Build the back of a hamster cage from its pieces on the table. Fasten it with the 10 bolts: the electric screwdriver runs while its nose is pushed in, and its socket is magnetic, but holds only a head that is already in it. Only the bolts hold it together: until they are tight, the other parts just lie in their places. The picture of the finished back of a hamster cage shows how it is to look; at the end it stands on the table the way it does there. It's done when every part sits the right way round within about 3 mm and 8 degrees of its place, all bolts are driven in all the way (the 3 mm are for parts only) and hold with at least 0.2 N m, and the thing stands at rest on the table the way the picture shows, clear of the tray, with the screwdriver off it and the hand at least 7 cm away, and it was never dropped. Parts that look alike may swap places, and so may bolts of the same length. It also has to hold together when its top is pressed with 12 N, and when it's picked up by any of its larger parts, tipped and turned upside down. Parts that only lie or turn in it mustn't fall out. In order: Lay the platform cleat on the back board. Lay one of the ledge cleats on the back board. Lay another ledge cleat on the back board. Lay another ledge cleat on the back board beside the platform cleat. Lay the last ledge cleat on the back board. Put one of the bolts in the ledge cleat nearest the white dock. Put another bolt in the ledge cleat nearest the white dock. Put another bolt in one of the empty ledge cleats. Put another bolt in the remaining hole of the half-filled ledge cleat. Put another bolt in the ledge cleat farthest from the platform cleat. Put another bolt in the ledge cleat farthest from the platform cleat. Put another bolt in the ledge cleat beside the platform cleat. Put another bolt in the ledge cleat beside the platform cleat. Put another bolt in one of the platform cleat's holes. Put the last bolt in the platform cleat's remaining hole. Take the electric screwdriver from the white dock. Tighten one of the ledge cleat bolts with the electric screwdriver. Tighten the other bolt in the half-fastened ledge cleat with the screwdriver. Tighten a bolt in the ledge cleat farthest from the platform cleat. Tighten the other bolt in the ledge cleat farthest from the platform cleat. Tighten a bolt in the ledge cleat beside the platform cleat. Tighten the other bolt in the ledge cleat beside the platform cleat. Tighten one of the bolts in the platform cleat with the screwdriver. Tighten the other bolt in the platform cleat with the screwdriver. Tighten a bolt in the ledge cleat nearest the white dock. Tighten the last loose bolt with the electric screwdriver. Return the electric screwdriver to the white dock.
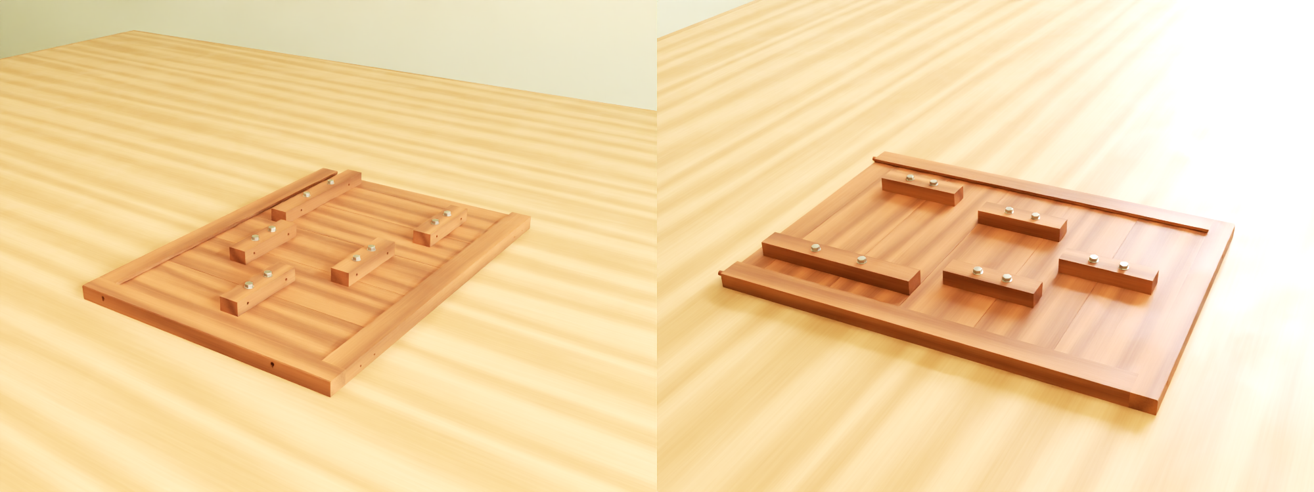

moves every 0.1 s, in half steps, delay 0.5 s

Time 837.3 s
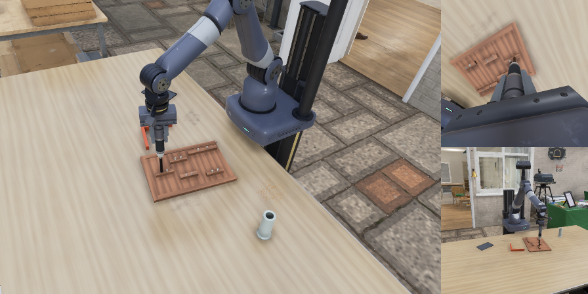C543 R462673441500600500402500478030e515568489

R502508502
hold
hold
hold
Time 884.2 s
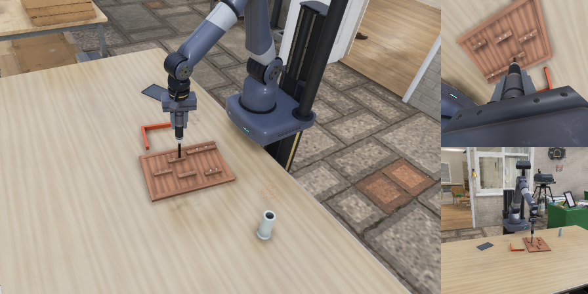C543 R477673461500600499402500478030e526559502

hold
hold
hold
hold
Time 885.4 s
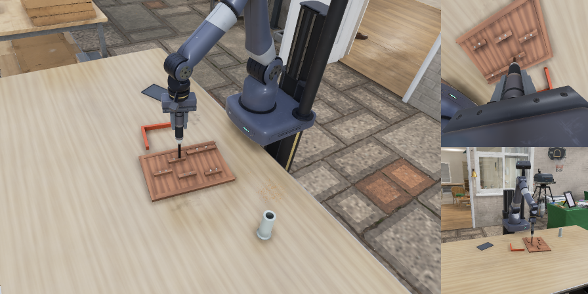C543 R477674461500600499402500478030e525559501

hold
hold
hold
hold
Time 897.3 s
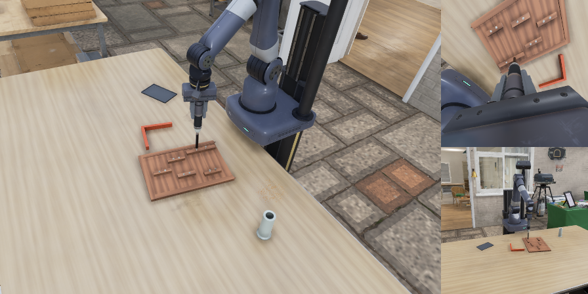C543 R493670473500600500402500478030e539553513

R500510502
R500510502500500500500
hold
R500508502
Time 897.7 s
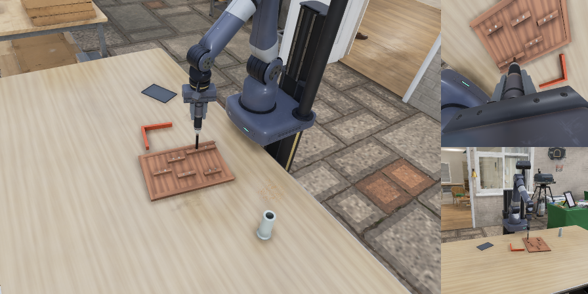C543 R493671473500600500402500478030e539553512

hold
hold
hold
hold
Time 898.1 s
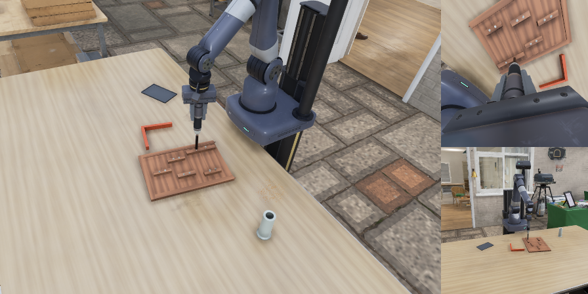C543 R492672473500600500402500478030e538553511

R500506502
hold
R500508500
hold
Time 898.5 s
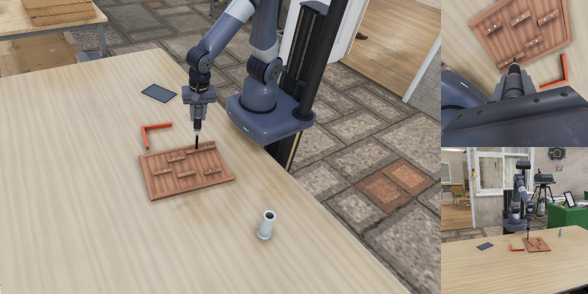C543 R492673473500600500402500478030e538554511

hold
hold
hold
hold
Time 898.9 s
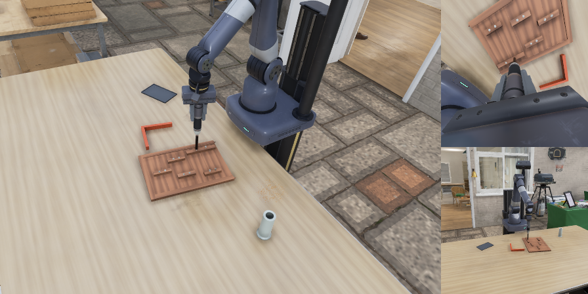C543 R492673473500600499402500478030e537554511

hold
R502506502
hold
R500506502
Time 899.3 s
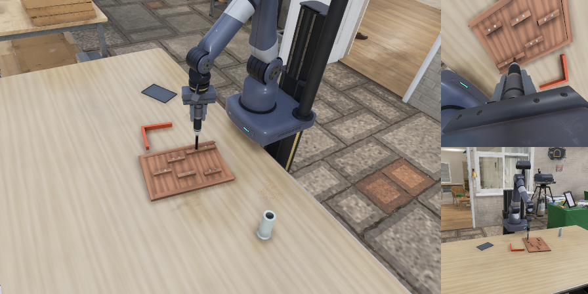C543 R492673473500600500402500478030e537554511

hold
hold
hold
R500508500
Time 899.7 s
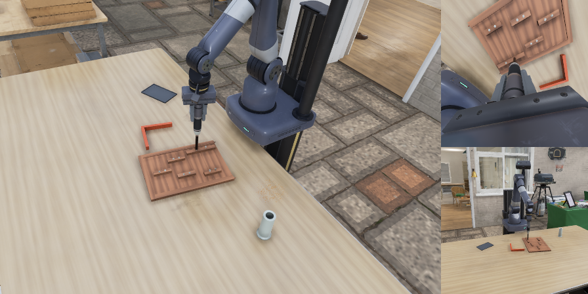C543 R492673473500600500402500478030e537554511

hold
hold
R502506502
hold
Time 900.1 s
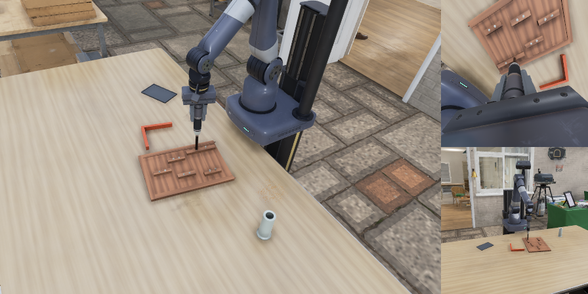C543 R492673473500600500402500478030e537554511

hold
R500506502
hold
hold
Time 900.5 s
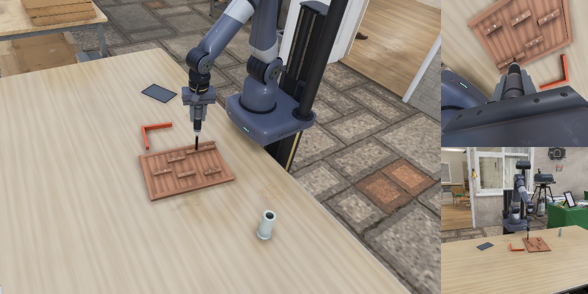C543 R492674473500600500402500478030e537554511

R500508500
hold
hold
hold
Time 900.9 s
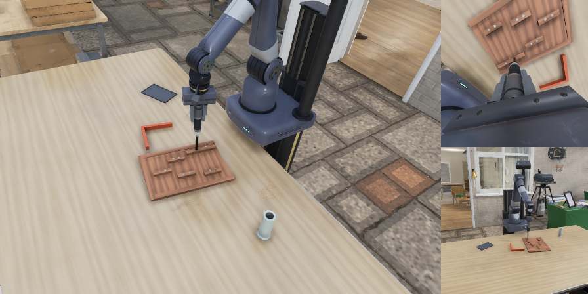C543 R492674473500600500402500478030e537554511

hold
hold
hold
hold
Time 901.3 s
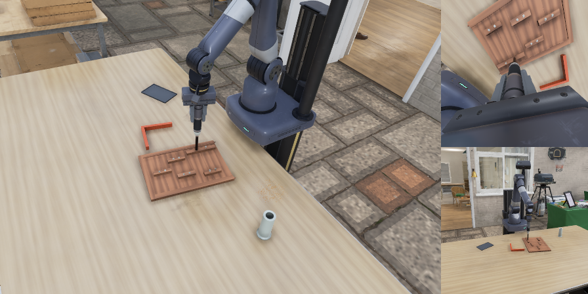C543 R492674473500600500402500478030e537554511

R500508502
hold
hold
hold
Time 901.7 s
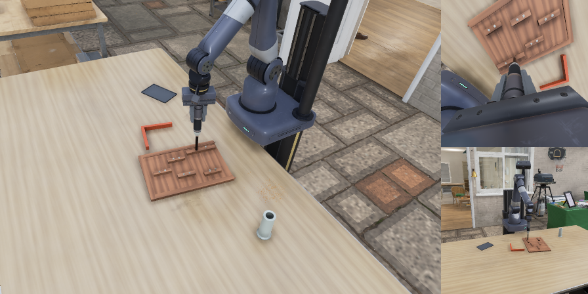C543 R492674473500600500402500478030e537554510

hold
hold
hold
hold
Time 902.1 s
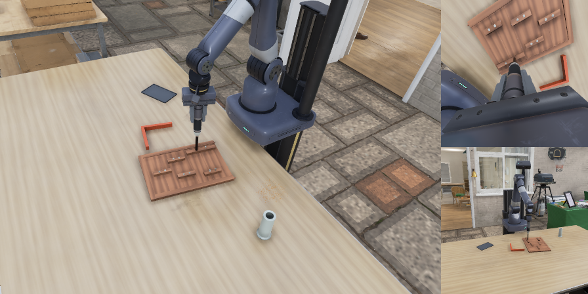C543 R492674473500600500403500477030e536554510

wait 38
R506502501499500504500
R512498502499500508500
R524498505498500516500
R533500506495500524500
R541504508494500531500
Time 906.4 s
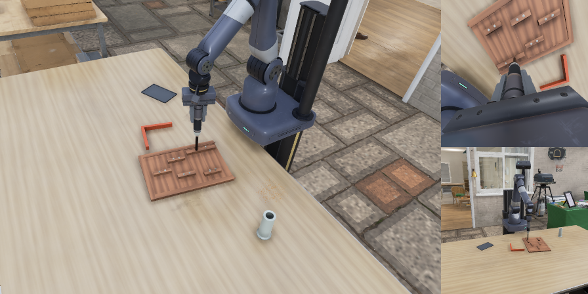C543 R492674473500600500402500478030e536554510

R545508508496500534500
R545510508496500532500
R545512508494500529500
R537512507495500524500
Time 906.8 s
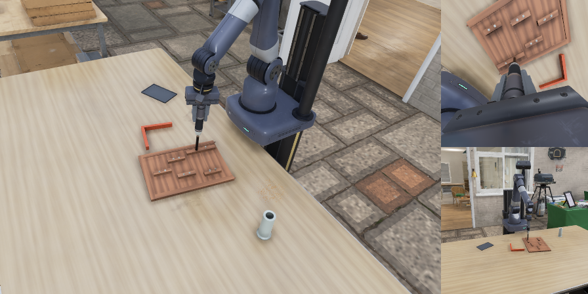C543 R495674473494600499403494479030e541553513

R529508506496500516500
R516500502499500510500
R506492503500500502500
R498482502501500494500
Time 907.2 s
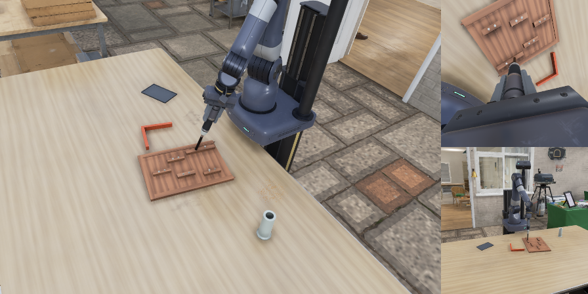C543 R504675475468595495408467479030e550551520

R490472501502500486500
R482470498503500478500
R476472497504500470500
R472476496504500466500
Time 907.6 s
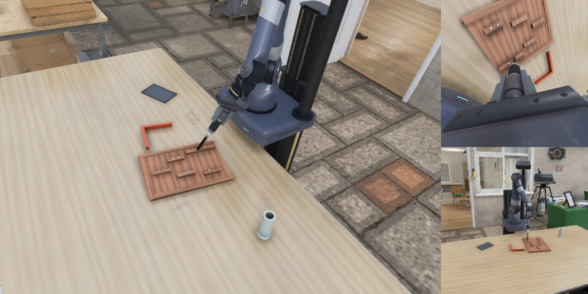C543 R510677476455589493413455480030e552551520

R474484497504500466500
R476492499504498468500
R480496499504498472500
R486496498503500480500
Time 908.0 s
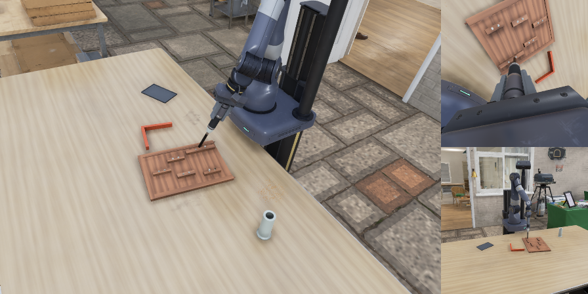C543 R509672476465593494409464480030e554551526

R490498499502500488500
R494498501501500494500
hold
hold
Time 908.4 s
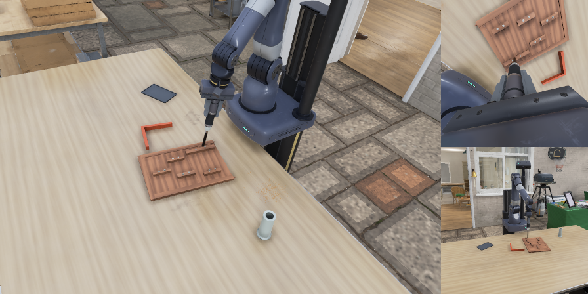C543 R503668475492600497403492479030e549551520

hold
hold
hold
hold
